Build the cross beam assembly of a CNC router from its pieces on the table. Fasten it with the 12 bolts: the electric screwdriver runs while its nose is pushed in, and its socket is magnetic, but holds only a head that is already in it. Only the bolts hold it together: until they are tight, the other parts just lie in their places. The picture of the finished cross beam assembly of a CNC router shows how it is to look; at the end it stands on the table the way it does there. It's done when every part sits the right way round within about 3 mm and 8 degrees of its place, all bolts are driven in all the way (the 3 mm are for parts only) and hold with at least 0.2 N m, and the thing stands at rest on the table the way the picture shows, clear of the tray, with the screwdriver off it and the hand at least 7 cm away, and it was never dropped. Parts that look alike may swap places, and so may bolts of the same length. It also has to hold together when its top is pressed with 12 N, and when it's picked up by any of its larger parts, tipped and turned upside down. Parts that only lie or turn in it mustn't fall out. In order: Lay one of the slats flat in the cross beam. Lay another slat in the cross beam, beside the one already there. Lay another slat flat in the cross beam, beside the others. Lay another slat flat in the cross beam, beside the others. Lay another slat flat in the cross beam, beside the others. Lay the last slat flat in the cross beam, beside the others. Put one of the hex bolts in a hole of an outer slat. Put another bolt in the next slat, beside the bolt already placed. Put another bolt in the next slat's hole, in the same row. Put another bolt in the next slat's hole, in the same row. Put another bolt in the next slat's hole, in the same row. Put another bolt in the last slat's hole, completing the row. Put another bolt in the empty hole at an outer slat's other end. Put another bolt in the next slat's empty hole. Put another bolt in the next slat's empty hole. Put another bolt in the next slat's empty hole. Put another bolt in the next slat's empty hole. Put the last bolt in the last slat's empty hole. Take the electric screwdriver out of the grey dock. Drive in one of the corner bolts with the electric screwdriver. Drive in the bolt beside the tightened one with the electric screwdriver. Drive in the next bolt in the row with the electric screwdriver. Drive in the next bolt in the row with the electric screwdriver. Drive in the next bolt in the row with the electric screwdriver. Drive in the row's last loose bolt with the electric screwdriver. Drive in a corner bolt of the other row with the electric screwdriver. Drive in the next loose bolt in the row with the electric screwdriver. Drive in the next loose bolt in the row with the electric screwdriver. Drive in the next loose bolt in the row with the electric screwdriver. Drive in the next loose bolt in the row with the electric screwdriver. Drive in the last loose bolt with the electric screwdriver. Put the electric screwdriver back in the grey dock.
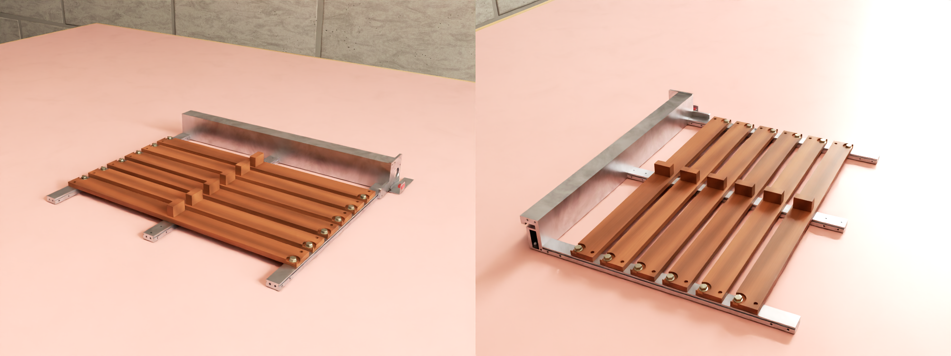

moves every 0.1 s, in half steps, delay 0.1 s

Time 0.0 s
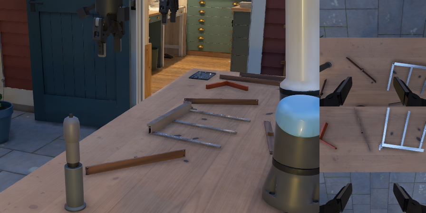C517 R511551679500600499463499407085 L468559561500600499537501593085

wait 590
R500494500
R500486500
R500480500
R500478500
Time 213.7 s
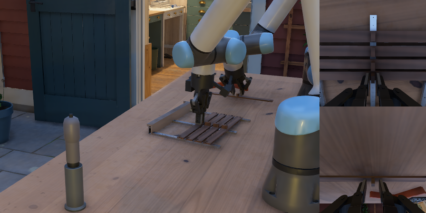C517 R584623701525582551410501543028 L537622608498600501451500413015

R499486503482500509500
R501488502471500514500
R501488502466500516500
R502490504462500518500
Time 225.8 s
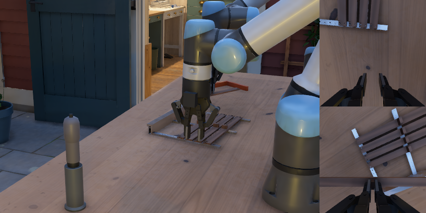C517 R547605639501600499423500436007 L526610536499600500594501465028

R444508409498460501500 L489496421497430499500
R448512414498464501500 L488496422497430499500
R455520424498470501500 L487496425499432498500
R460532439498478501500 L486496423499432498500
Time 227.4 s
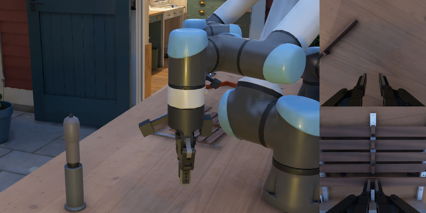C517 R530618612501600498451499413007 L515607465501600501481499598028

L481498398497438499500
L481502398498442501500
L482508405498450501500
L485518416498460501500
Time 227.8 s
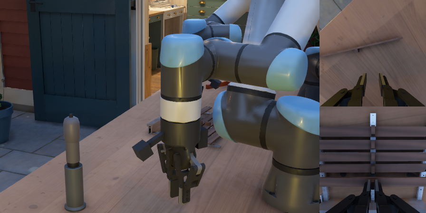C517 R530618612501600498451499413007 L511607446501600501445500583028

L489526434498472501500
L494532459498486501500
L495532480
L497526495
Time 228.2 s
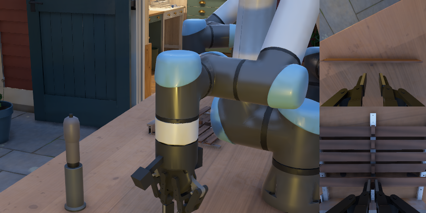C517 R530618612501600499451499413007 L510614434501600501431500572028

L500514500
L500506500
hold
hold
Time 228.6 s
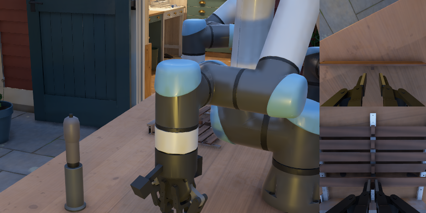C517 R530618612501600499451499413007 L509616434501600500431500572028

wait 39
R500502500
R500508500
R500514500
R500514500
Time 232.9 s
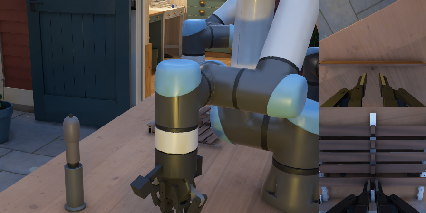C517 R530618612501600499451499413007 L509616434501600500431500572028

R500512500
R500508500
R498506501
R498504501
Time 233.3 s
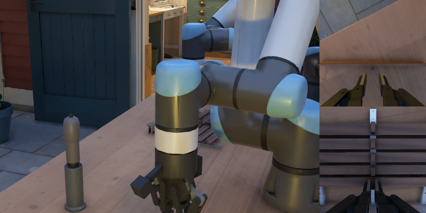C517 R530621612502600499451500413007 L509616434501600500431500572028

R500504500
R500504500
hold
R500502500
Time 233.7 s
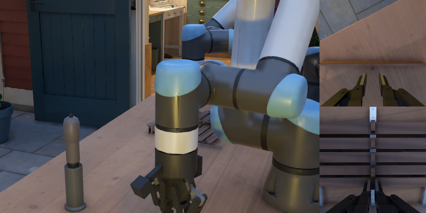C517 R530622612501600499451500413007 L509616434501600500431500572028

R501504502500500500514
R501502502500500500508
hold
hold
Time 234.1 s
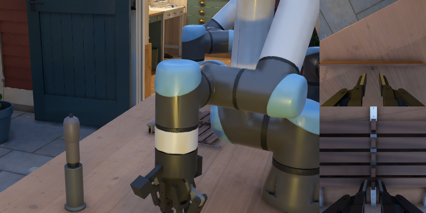C517 R530623612502600499451500413013 L509616434501600500431500572028

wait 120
L500502500
L499504498
L496510497500500500496
L496518495
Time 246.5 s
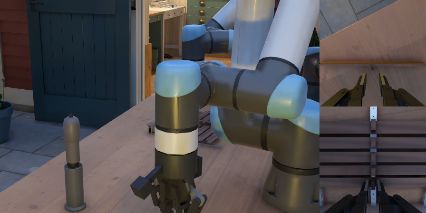C517 R530622612501600499451500413015 L509616434501600500431500572028

L496524497
L496526497
L499524498
L499520498
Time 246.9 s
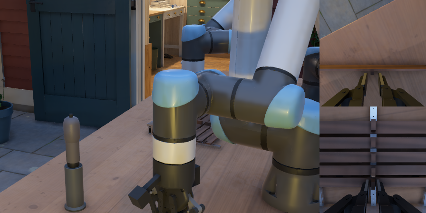C517 R530622612501600499451500413015 L508622433501600500431500572024

L500514500
L500510500
hold
L500502500
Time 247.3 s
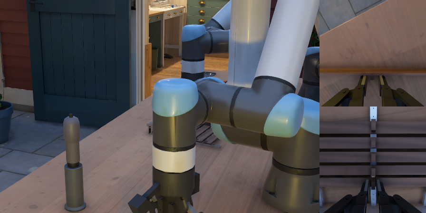C517 R530622612501600499451500413015 L509624433501600500431500572024

L500500500
L500500500500500500476
hold
hold
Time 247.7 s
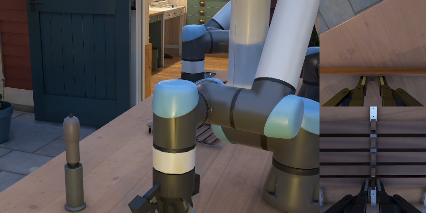C517 R530622612501600499451500413015 L509625433501600500431500572016

hold
hold
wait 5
L500496500
L500490500
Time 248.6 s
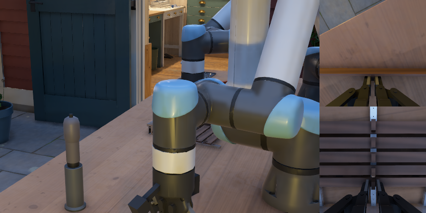C517 R530622612501600499451500413015 L509625433501600500431500572006

L500484500
L500480500
L500468500
L499452503500496500500
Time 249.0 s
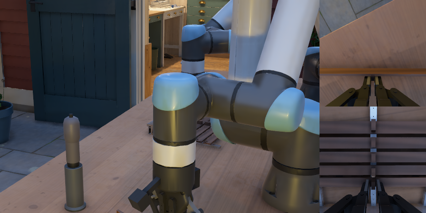C517 R530622612501600499451500413015 L509621433500600500431500572006

L496446506499482498500
L496456511501462497500
L498472514502446499500
L498488519502442499500
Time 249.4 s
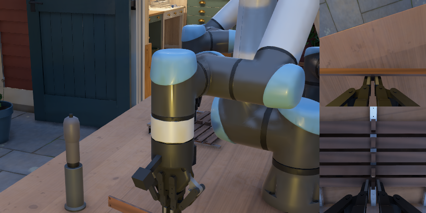C517 R530622612501600499451500413015 L508611434501600500418501557006

L496498520500440500500
L498510519500440500500
L497516517501442502500
L497522512501444502500
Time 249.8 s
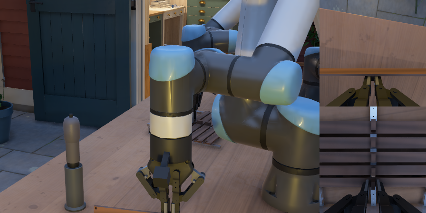C517 R530622612501600499451500413015 L507612439501600500401501510006

L497524508500448500500
L499528507500458500500
L498534505498470501500
L500540504
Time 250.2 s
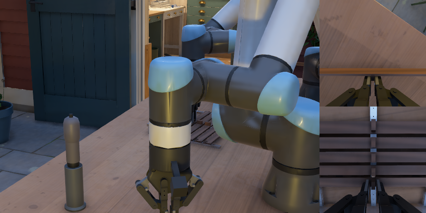C517 R530622612501600499451500413015 L507617440501600500402501480006

L501536502
L503526501
L500516500500500500500
hold
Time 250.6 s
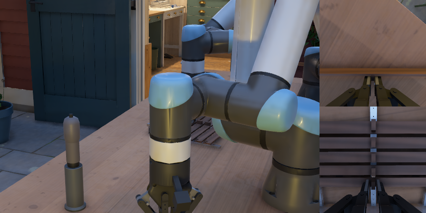C517 R530622612501600499451500413015 L507624441501600500403500477006

L500504500
L500504500
L500504500500500500517
hold
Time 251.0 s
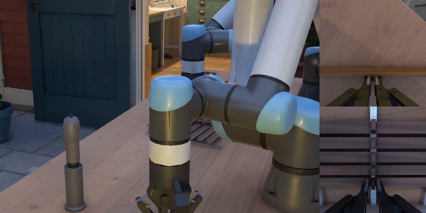C517 R530622612501600499451500413015 L507625441501600500403501477007

hold
hold
hold
L499498503496500500500
L499496503489500496500
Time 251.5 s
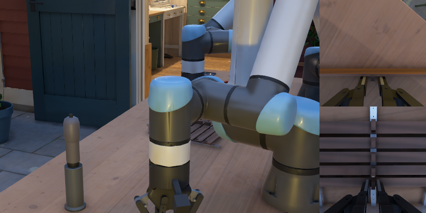C517 R530622612501600499451500413015 L507625441501600500403501477024

L501496502482500495500
L498498501478500495500
L499498503472500493500
L499498503468500493500
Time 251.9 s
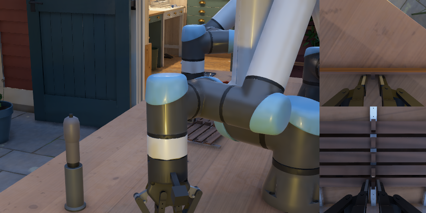C517 R530622612501600499451500413015 L507624441503599488403501477024

L499498503467500491500
L501498502467500491500
L501498502468500493500
L499500503471500494500
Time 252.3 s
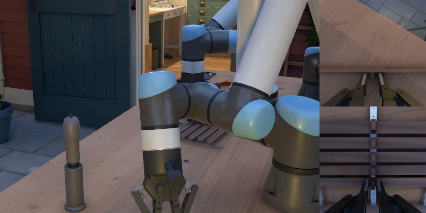C517 R530622612501600499451500413015 L507624441509593465403501477024

L499500503472500493500
L500500500478500495500
L500500500485500496500
L500500500492500497500
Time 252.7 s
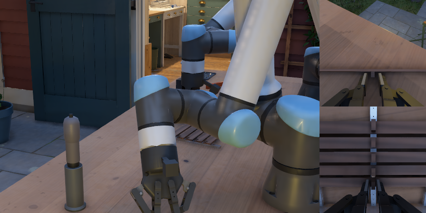C517 R530622612501600499451500413015 L507623442513584447403500477024

hold
hold
L500500500
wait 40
L500502500
L501504502
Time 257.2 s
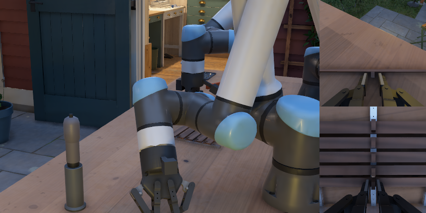C517 R530622612501600499451500413015 L507623442514582444403500477024

L501506502
hold
L500502500
hold
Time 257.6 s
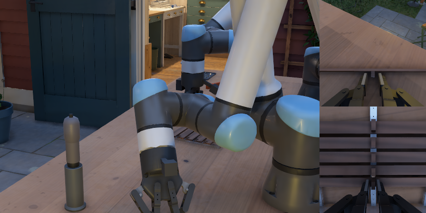C517 R530622612501600499451500413015 L507624442514582444403500477024

L500502500500502500476
hold
L500500500
hold
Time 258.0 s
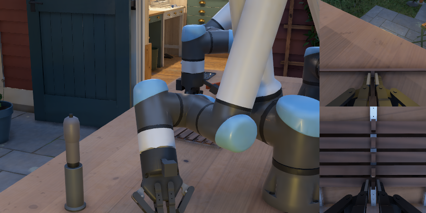C517 R530622612501600499451500413015 L507624442513582444403501477007

hold
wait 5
L500496500
L500488500
L499484498510500502500
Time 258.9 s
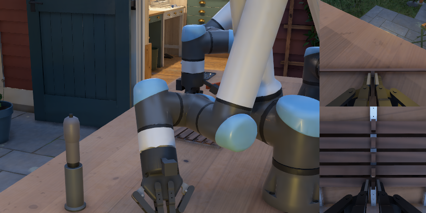C517 R530622612501600499451500413015 L507623442513582444403500477007

L501484497525500506500
L502486495537500509500
L504490494547500511500
L503492492552500511500
